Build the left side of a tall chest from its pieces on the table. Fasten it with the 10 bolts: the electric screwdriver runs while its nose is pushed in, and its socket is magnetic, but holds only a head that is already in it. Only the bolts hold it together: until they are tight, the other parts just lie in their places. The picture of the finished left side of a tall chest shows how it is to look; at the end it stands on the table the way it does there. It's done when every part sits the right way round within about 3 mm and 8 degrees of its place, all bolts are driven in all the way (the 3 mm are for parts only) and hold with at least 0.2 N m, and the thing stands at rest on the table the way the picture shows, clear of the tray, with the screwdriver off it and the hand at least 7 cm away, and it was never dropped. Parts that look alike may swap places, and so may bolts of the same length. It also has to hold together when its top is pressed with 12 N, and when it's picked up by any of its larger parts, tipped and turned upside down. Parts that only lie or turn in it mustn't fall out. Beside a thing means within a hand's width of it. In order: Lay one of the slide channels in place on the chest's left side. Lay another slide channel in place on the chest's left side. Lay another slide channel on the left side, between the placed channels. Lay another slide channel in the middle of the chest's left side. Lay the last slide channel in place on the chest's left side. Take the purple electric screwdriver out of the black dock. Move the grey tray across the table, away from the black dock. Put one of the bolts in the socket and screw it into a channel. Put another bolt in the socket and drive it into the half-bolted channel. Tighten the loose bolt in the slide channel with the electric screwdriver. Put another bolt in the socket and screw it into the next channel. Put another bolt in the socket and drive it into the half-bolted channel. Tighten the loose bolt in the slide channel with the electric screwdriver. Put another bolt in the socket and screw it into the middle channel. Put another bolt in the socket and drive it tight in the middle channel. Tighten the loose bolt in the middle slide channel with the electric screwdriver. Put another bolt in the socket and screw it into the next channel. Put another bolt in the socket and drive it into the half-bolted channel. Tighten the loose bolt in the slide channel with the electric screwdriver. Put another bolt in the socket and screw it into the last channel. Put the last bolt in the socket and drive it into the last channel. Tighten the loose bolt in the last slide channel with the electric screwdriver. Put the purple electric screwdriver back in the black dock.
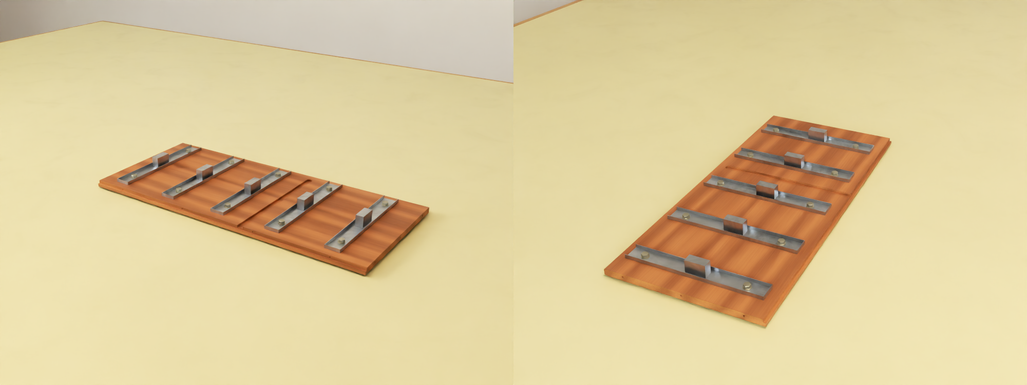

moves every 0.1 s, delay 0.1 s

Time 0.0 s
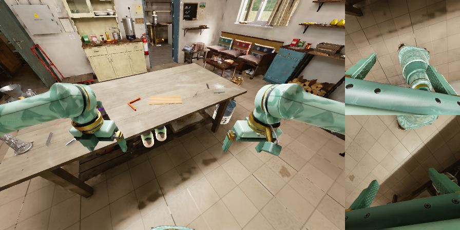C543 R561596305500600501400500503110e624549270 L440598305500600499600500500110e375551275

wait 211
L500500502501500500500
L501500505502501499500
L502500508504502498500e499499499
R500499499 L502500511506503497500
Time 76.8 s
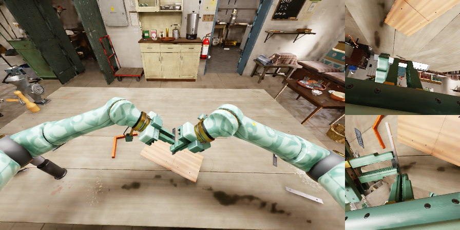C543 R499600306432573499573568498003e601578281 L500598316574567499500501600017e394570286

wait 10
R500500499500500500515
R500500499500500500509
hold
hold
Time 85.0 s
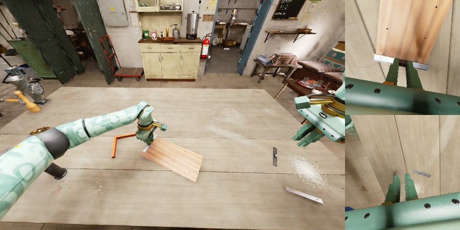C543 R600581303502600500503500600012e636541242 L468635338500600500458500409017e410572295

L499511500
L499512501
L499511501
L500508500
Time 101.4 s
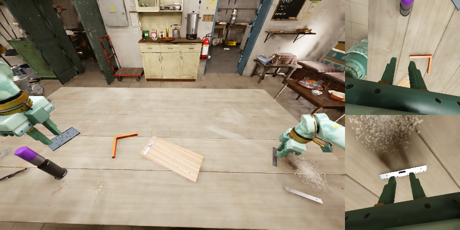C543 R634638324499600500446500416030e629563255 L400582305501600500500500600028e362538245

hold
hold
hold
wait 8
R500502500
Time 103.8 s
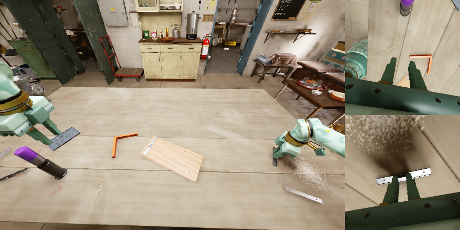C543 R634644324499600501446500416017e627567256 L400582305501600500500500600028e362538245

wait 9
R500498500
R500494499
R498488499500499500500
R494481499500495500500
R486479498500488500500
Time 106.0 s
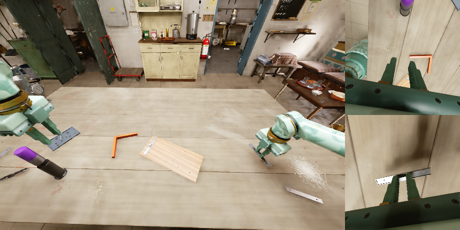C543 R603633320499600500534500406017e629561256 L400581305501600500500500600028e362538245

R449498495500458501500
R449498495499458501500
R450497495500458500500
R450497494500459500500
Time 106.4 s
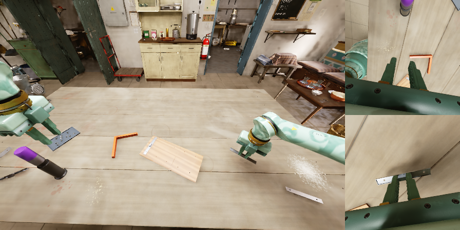C543 R581632318499600499583500444017e625563263 L400581305501600500500500600028e362538245

R450498494500459500500
R450497494500458501500
R450496494500458501500e476497529
R451496494500458500500
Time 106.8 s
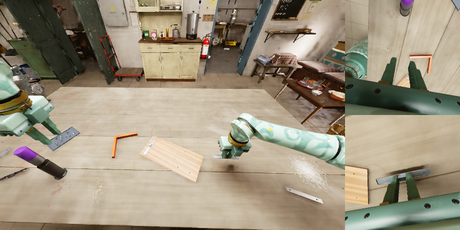C543 R560631316500600499600500503017e617564274 L400581305501600500500500600028e362538245

R452498494500459500500
R453499494500459501500
R453499494500459501500
R456500494500463500500 L500499499
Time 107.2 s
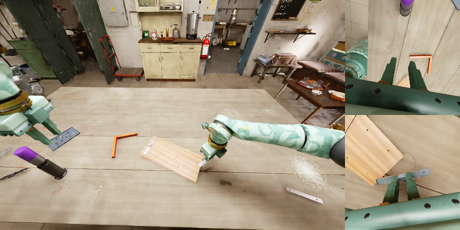C543 R539631314501600499579500561017e604562286 L400581305501600500500500600028e362538245

R465504496500472500500
R477507497500482501500
R489508499500491501500
R497506499
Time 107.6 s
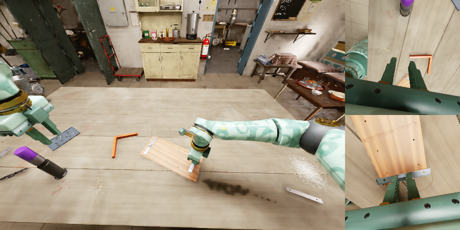C543 R524632312501600499546500589017e592562294 L401581305501600500500500600028e362538245

R499503499
R500501500
hold
hold
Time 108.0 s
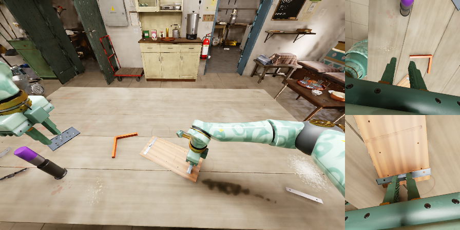C543 R523634312501600499544500590017e591563294 L400581305501600500500500600028e362538245

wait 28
R501501499
R501504499
R502507500
R502510500
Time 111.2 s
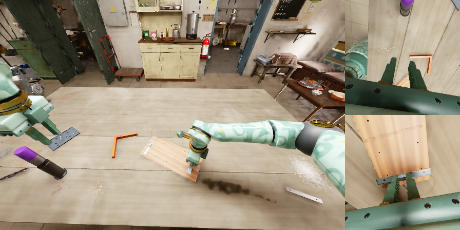C543 R523635312501600499544500590017e591564294 L400581305501600500500500600028e362538245

R502511500
R501510500
R501507499
R501505499
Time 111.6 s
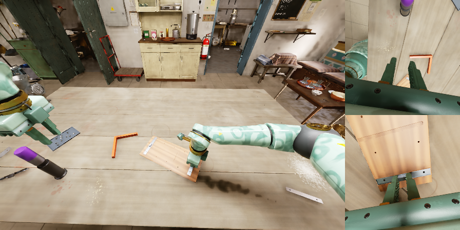C543 R524640312501600499544500590017e591566293 L400581305501600500500500600028e362538245

R500503499
R500502500
R500502499
R500501499
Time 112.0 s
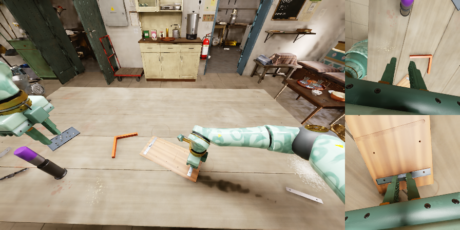C543 R524641312501600499544500590017e591567293 L400581305501600500500500600028e362538245

hold
hold
hold
hold
hold
R500500500
R500501500
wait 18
R501501499500500500515
R501501499500500500511
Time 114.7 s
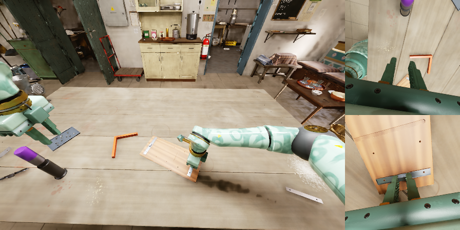C543 R524642312501600499544500590017e591567293 L400581305501600500500500600028e362538245

hold
hold
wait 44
R500498500
R499495500
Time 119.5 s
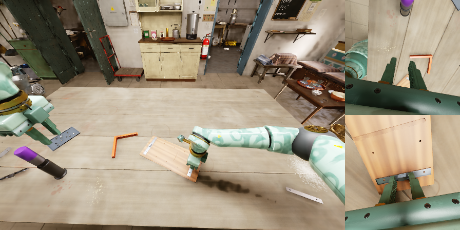C543 R524642312501600499544500590028e591568292 L400581305501600500500500600028e362538245

R501490499500500500504
R505484498
R513481496
R525485493500499500500
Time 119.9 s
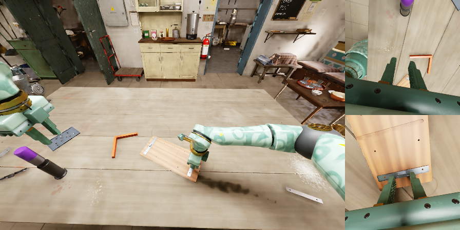C543 R525638312501600500544500590032e592565293 L400581305501600500500500600028e362538245

R537491490500499500505
R543495487500499500500
R546496486500499500504
R548496486
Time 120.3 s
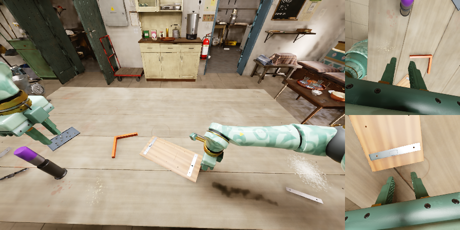C543 R539634308501600500543500590037e606561286 L400581305501600500500500600028e362538245

R548496486499499499504
R547496486499498499500
R546496486499498500504
R546496485
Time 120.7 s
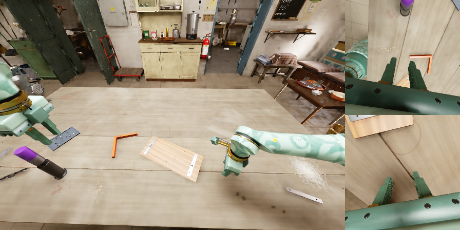C543 R559632302501600500541500591045e621556271 L400581305501600500500500600028e362538245

R547496485500499499504
R547495487
R547495488500499500504
R547495487
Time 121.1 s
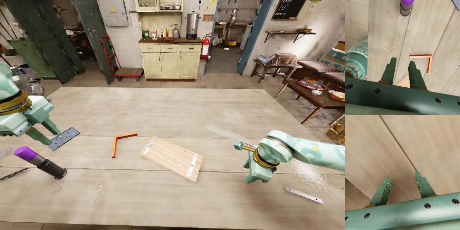C543 R579630296501600500540500592053e632551253 L400581305501600500500500600028e362538245

R547496486500499499504
R547496487
R546496487499499500504
R547495487499499500500
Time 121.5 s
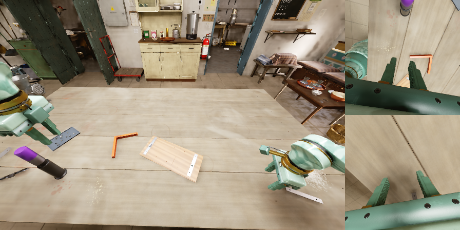C543 R599628291501600500538500592061e637546234 L400581305501600500500500600028e362538245

R547495487500499499504
R545495487500499499500
R540496489
R529497492
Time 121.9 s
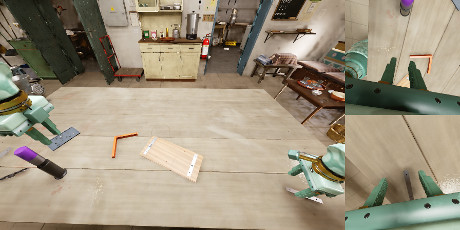C543 R619626285501600500537500593069e637543221 L400581305501600500500500600028e362538245

R518498494500500500500e499501490
R509499497
R503499499500500500504
hold
